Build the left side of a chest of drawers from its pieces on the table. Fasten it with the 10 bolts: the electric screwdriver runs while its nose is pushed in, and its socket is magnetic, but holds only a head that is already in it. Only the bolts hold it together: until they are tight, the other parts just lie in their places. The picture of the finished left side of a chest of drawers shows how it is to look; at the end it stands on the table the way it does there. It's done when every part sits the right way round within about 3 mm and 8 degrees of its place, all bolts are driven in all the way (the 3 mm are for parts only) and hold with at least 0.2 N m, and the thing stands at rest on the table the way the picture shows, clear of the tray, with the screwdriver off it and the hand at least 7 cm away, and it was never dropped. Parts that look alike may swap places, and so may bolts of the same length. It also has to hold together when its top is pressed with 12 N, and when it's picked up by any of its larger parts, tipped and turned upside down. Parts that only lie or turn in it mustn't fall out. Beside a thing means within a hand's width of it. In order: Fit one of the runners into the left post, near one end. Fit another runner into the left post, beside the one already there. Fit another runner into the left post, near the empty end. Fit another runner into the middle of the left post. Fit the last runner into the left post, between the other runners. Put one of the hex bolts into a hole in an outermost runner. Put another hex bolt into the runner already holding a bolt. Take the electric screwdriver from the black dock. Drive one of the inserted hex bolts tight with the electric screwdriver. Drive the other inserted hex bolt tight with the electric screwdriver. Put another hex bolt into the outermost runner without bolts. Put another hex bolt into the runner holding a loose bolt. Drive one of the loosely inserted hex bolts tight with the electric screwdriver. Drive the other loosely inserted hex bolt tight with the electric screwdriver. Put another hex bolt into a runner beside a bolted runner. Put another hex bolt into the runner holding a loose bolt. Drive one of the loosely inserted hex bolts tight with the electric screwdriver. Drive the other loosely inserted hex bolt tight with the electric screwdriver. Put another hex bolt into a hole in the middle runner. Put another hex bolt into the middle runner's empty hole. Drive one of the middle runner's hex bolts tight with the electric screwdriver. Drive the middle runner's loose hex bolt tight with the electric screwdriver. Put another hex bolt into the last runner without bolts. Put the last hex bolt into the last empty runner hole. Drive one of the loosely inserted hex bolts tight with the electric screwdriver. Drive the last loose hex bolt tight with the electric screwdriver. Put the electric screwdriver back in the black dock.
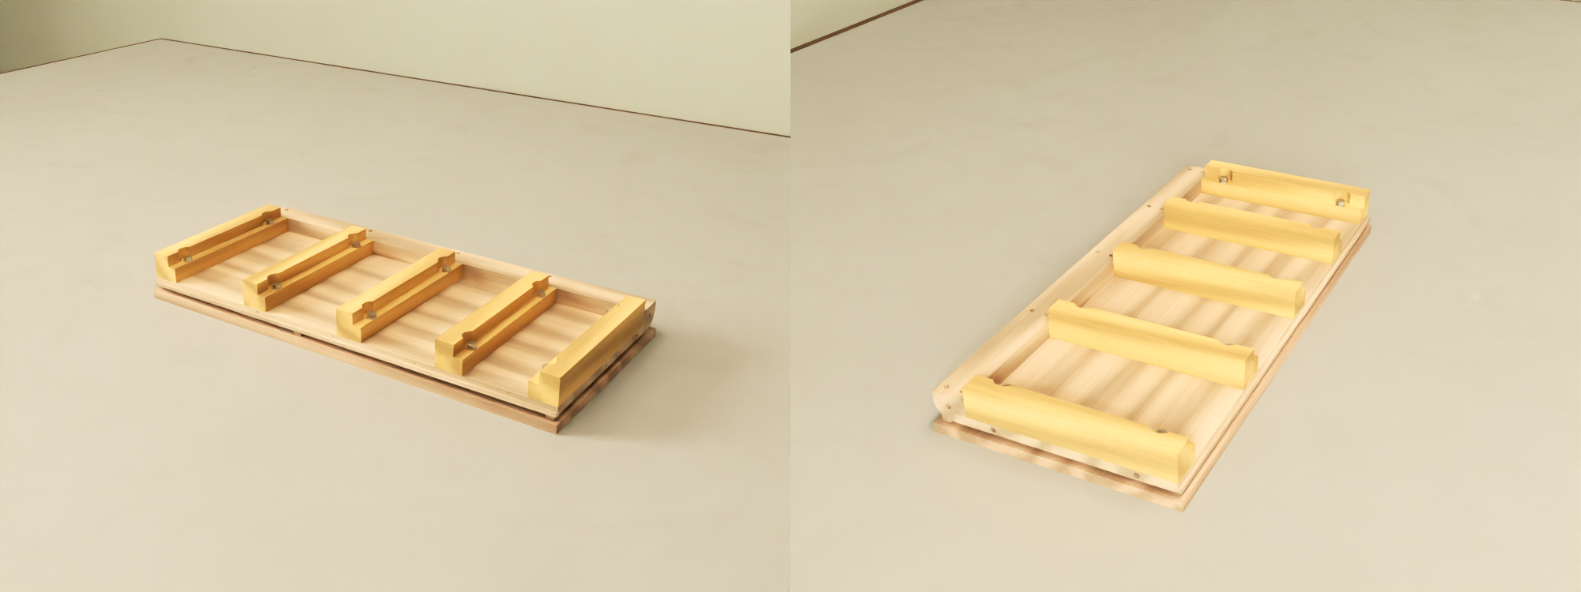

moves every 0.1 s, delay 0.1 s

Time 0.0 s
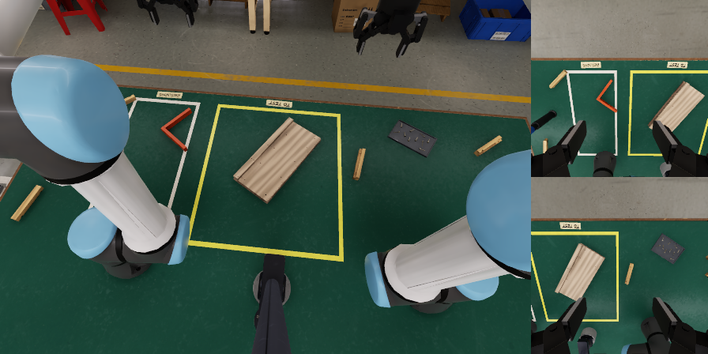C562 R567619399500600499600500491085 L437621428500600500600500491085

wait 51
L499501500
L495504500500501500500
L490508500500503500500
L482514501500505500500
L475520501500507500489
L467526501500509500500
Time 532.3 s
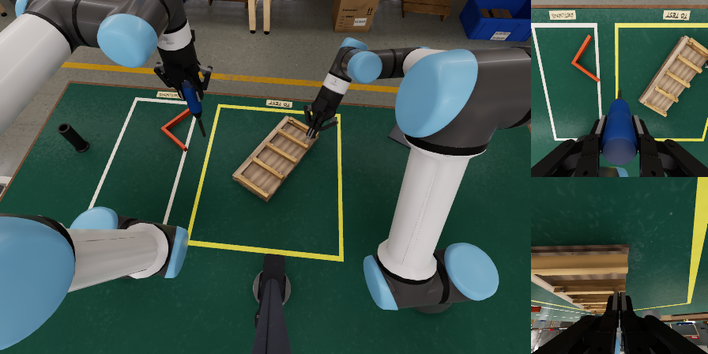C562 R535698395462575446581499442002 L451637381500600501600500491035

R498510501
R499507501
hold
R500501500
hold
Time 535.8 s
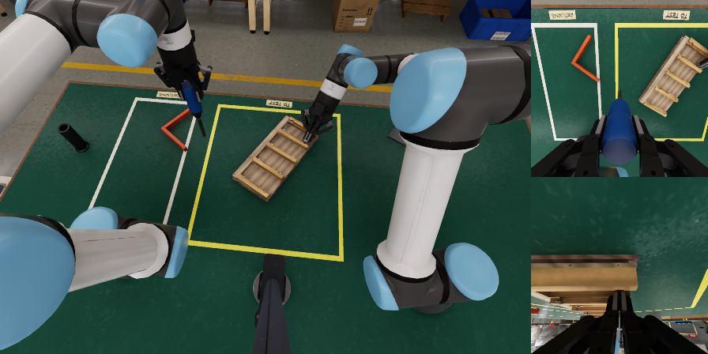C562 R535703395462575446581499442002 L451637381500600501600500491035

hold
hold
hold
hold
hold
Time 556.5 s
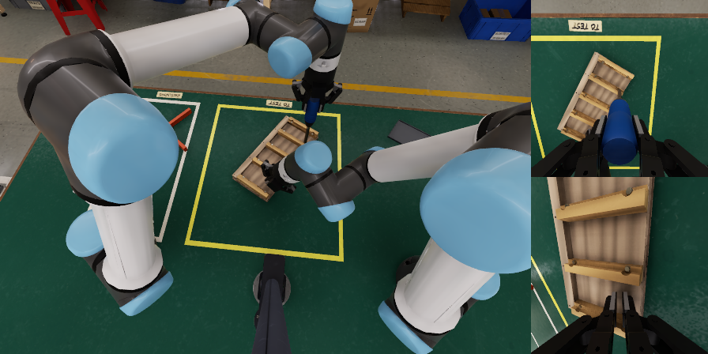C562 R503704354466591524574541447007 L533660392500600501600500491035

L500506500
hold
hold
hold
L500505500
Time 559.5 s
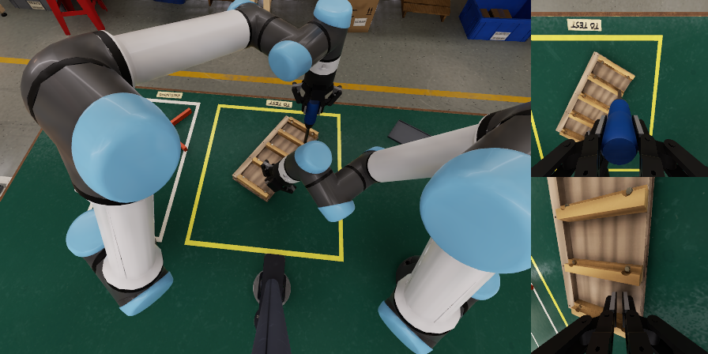C562 R503704354466591524574541447007 L533662392500600501600500491035

hold
hold
hold
hold
hold
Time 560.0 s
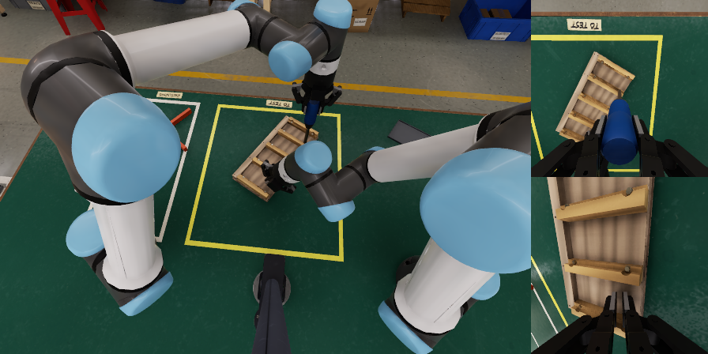C562 R503704354466591524574541447007 L533662392500600501600500491035

hold
hold
L499506500
hold
hold
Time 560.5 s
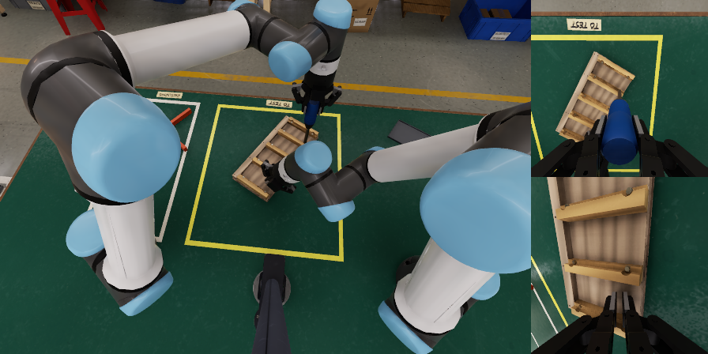C562 R503704354466591524574541447007 L533662392500600501600500491035

L500505499
hold
hold
L500505500
hold
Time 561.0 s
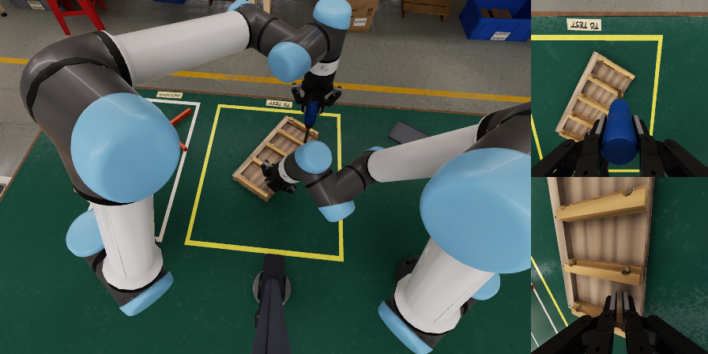C562 R503704354466591524574541447007 L533662392500600501600500491035

hold
hold
hold
L500505500
L500506500
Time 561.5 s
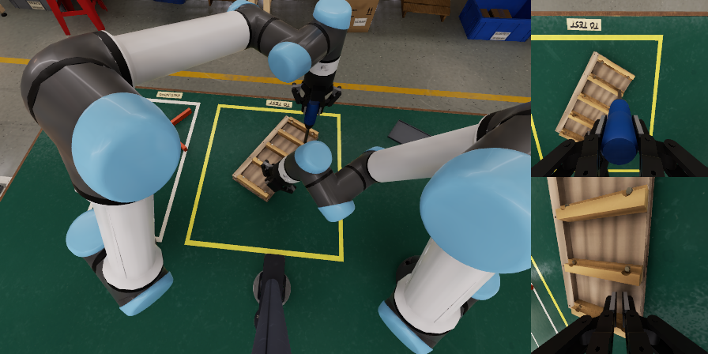C562 R503704354466591524574541447007 L533662392500600501600500491035

hold
hold
hold
hold
hold
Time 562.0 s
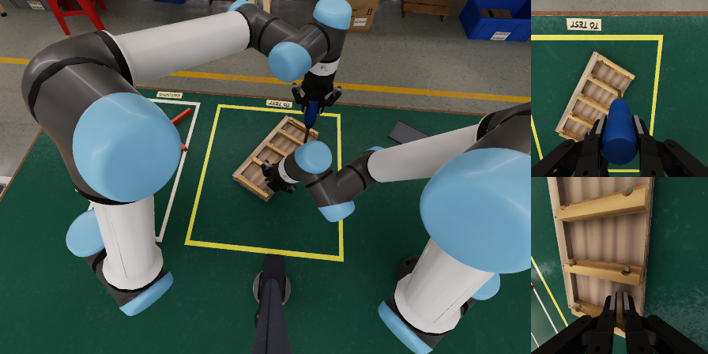C562 R503704354466591524574541447007 L533662392500600501600500491035

hold
hold
hold
hold
hold
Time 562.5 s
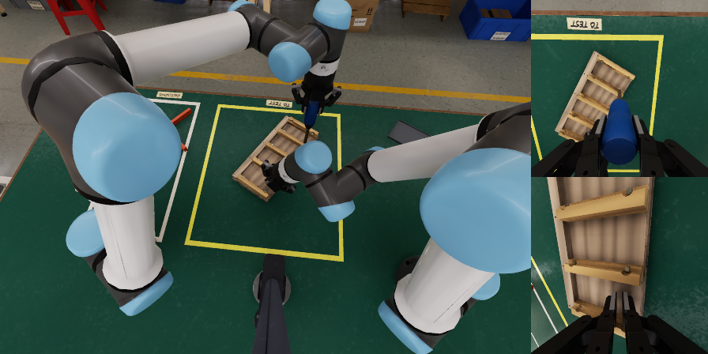C562 R503704354466591524574541447007 L533662392500600501600500492035

hold
hold
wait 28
L500503499
L500501499
L500497500
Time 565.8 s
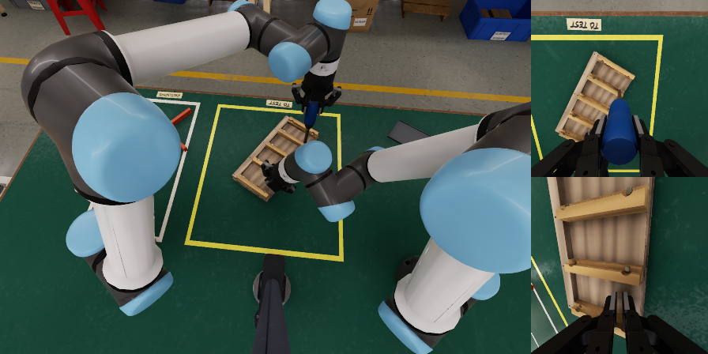C562 R503704354466591524574541447007 L533662392500600501600500491035

L499494500
L499489499
L500480499
R500504501 L499476500
R500501501 L496474500
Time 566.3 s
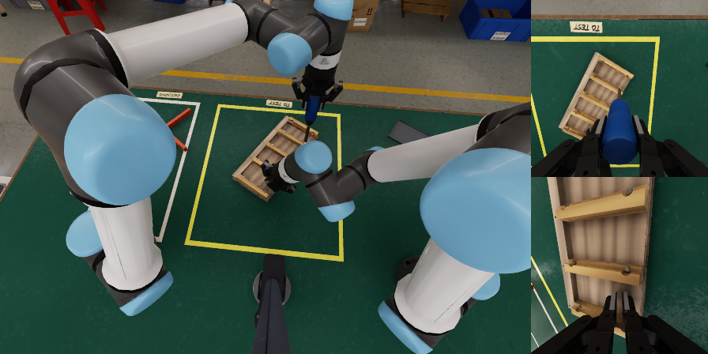C562 R503704353466591524574541447007 L532655391500600501600500491035

R499494501 L488474501
R500486501 L479477501
R502477500 L467483500
R505472499500500500510 L457488500
R510468496 L450491500
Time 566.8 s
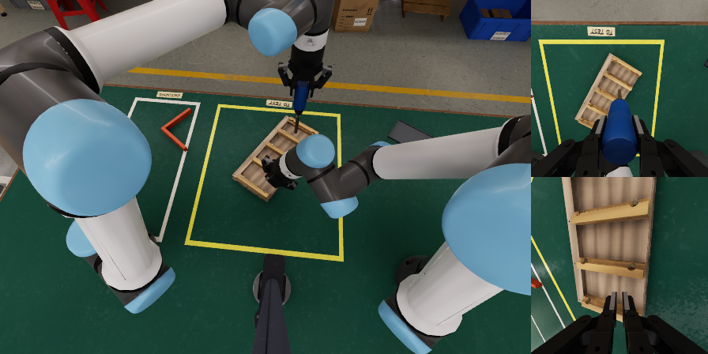C562 R504695354466591524574542447015 L518644391501600501600499491035

R515465494500500500516 L446492499
R519462493 L446493500
R523458493500500499508 L446494501
R524456492 L447494501
R523457491 L448494500
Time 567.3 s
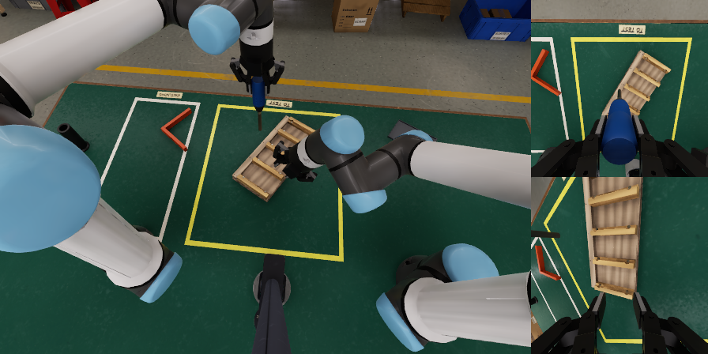C562 R515673350465591524574543448040 L488641391501600501600499491035

R521461492 L447494501
R517468494499500499500 L447493502
R512477495 L446493502
R507487497 L447494501
R503494499 L447494501
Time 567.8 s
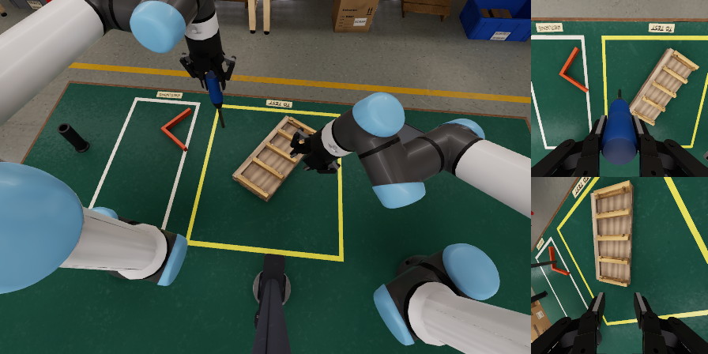C562 R523658347465591524574542447041 L459638391501600501600499491035

L447493501
L446494501
L446495501
L446495501
L446494500
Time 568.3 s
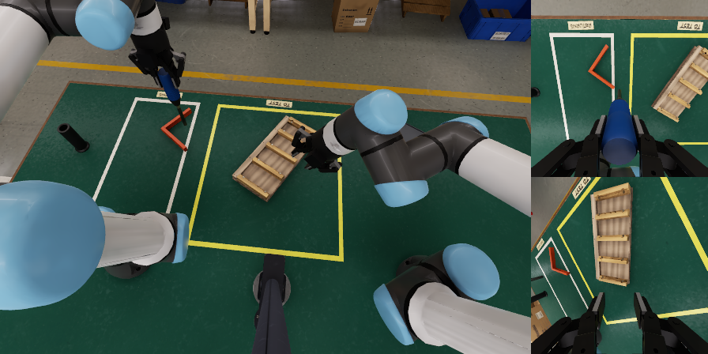C562 R523657347466591524574542447041 L429636391501600501600499491035

L447494501
L446493501
L447493501
L446493501
L446494501
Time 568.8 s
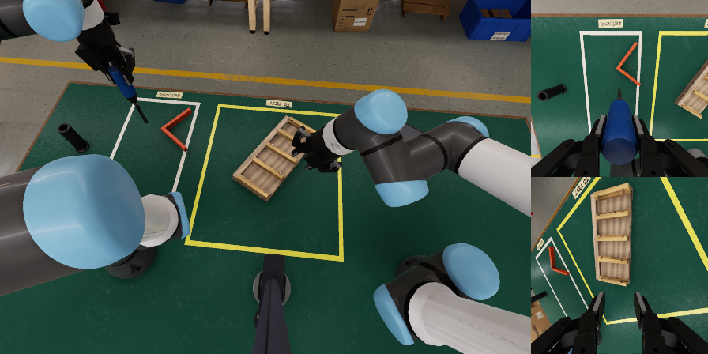C562 R523657347466591524574542447041 L400633390501600501600499491035

L448495502
L446495502
L446496501
L446495501
L446494501
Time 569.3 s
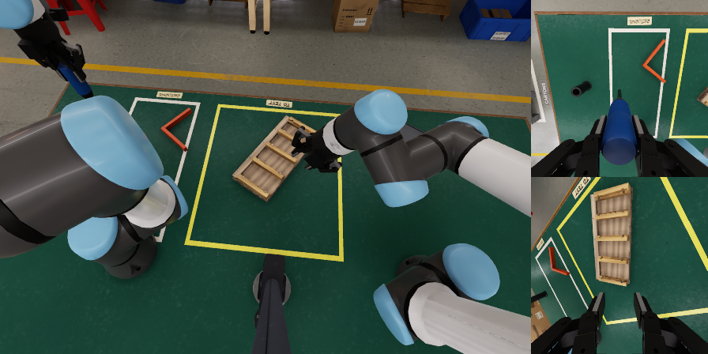C562 R523657347466591524574542447041 L370630390500600500600500491035

L445494501
L448495501
L452499500
L457504500
L468512500
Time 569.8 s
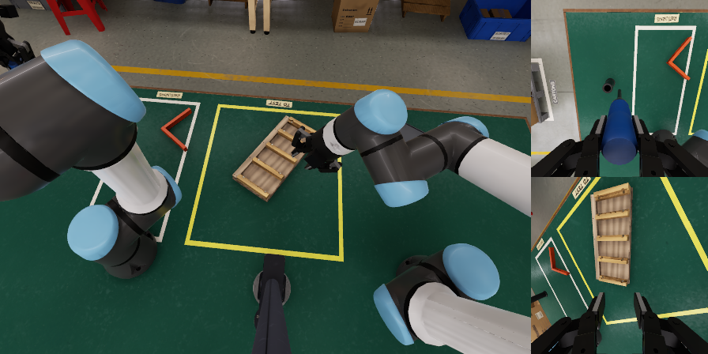C562 R523657347466591524574542447041 L343630389500600500600500491035

L478520500
L488530501
L495537500
L498540500
L500539500
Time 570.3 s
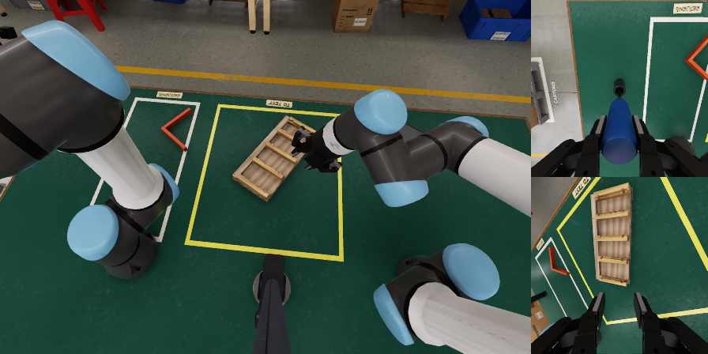C562 R523657347466591524574542447041 L336647389500600500600500491035

L501536499
L502530499
L502523499
L501516500
L500509500
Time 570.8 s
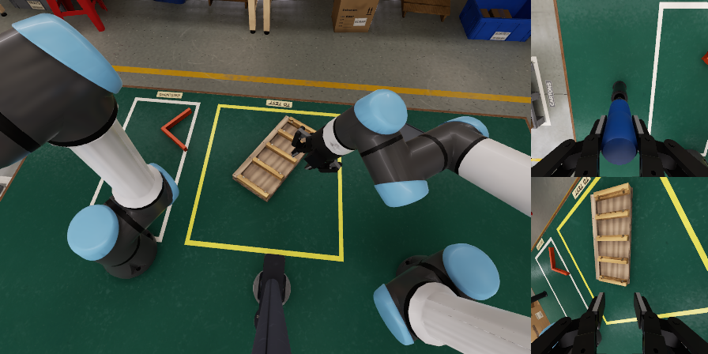C562 R523657347466591524574542447041 L336663389500600500600500491035

L501505500
hold
hold
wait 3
L500500500
L500502501
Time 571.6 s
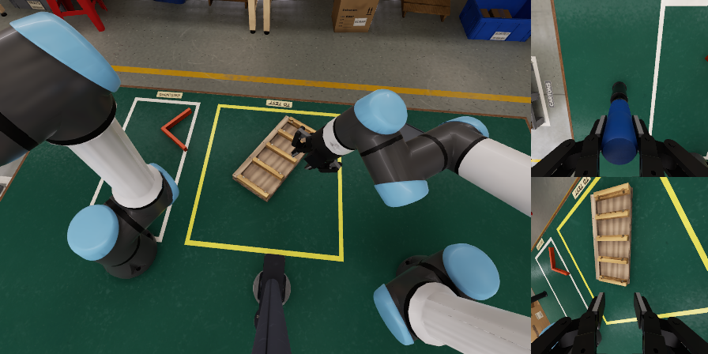C562 R523657347466591524574542447041 L337664389500600500600500491035

L500504501
L500504500
L500504500
L500504500
L500504500
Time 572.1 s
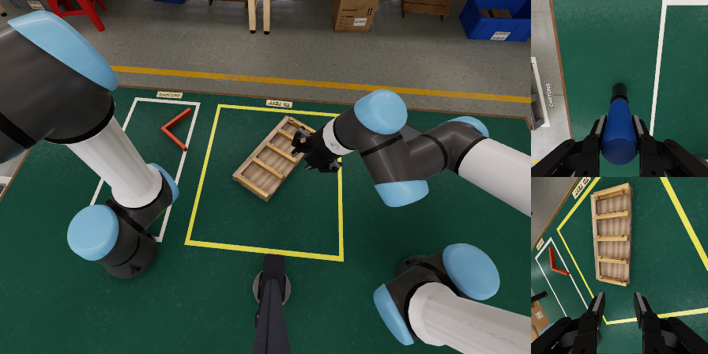C562 R523657347466591524574542447041 L336666389499600501600501491035

L500499500500500500500
hold
hold
hold
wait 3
L500500499499500500523
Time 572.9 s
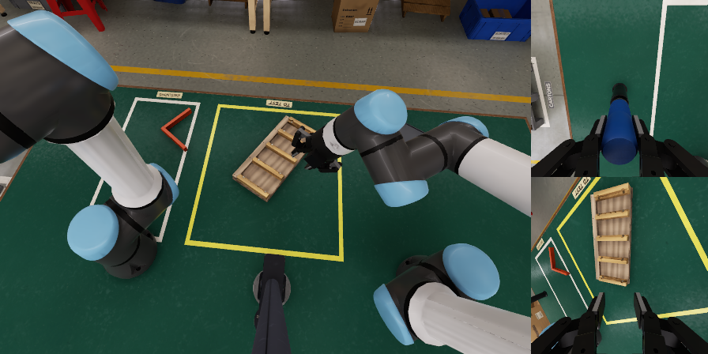C562 R523657347466591524574542447041 L336666389499600501600501491035

hold
hold
hold
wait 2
L500498500
L500494500
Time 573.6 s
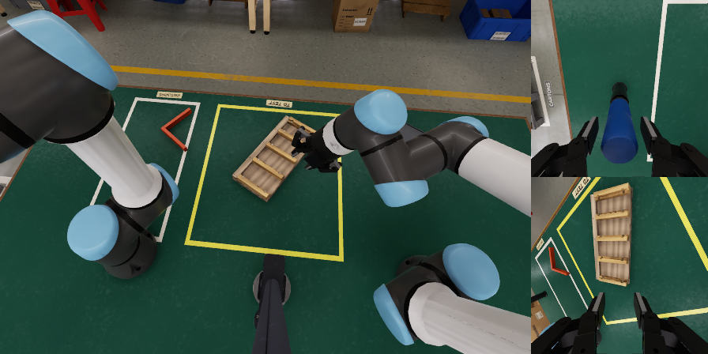C562 R523657347466591524574542447041 L336666389499600500600500491058

L501487500
L501480500
L500472500
L500467500
L500467501
